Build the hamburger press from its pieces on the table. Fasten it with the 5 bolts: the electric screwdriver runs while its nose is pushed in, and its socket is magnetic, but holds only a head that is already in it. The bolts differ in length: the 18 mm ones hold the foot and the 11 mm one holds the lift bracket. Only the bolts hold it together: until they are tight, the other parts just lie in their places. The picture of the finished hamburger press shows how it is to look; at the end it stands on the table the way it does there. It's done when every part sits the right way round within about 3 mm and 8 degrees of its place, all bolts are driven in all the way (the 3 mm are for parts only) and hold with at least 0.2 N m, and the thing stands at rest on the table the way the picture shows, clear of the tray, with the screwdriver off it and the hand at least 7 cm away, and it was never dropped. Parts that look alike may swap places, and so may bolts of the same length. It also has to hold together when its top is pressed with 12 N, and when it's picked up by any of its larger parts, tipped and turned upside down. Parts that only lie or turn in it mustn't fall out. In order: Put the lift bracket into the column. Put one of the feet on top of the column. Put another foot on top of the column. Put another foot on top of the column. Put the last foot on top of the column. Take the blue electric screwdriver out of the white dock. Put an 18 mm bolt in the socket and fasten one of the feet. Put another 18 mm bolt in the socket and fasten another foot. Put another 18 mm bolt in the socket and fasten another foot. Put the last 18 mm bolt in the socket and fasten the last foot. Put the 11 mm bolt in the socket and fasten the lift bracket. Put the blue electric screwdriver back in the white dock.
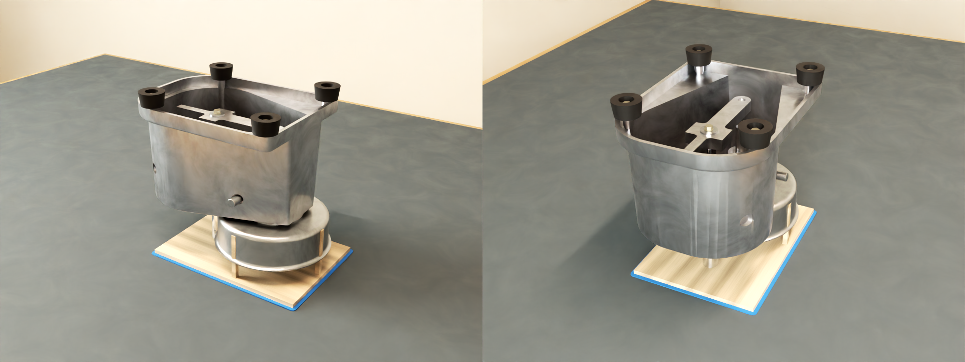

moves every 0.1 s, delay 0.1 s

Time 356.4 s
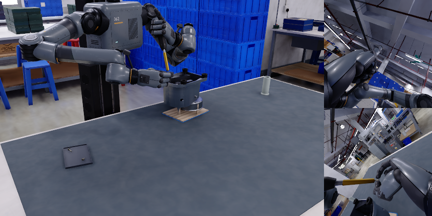C523 R503590547572514568568505427001t518534607i525558609m506544570r487540563e368563550 L479543573400492500496559580000t568405579i524467567m506470560r488471555e516601674

Rt499500500m500500504
Rr500500502
hold
Rm500500501
hold
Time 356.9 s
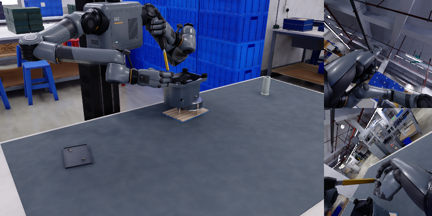C523 R503590547572514568568505427001t517534607i525559609m506544575r487540566e368563550 L479543573400492500496559580000t568405579i524467567m506470560r488471555e516601674

hold
hold
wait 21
R499500500
R496503494 L499492506501500500500
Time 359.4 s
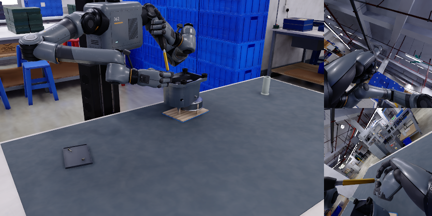C523 R503590547572514568568505427001t517534607i525559609m506544575r487540566e367563551 L479543573400492500496559580000t568405579i524467567m506470560r488471555e516601674

R492507486499500500500 L497484512503501500500
R491507487495496501500 L499483518508502501500
R493504492491492501500e501512503 L502487522513503503500e521493524
R498500500489489501500 L505494527516504504500
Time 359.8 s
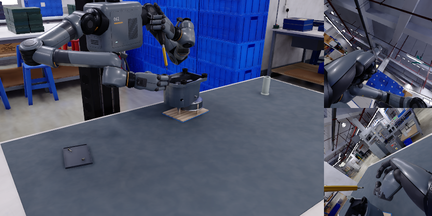C523 R499592542568520571572500431001t517534607i525559609m506544575r487540566e366569553 L479537580401489502496548587000t568405579i524467567m506470560r488471554e522599681

R502497506488488502500 L508498529517505504500
R503495512487488502500 L509502529517505504500
R504494516487488502500 L509506527517504504500
R506493520487487502500 L508510523516504504500
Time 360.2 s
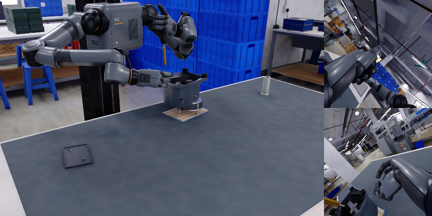C523 R500591547553536577584491446001t517534607i525559609m506544575r487540566e370568550 L483538592402481504500523597000t568405579i524467567m506470560r488471554e529595697

R508492523487487501500 L506513517515504504500
R510491525487488501500 L504516510510503502500e502495518
R510491526487488502500 L501517505504502500500
R511491527487488502500 L500511501501501500500
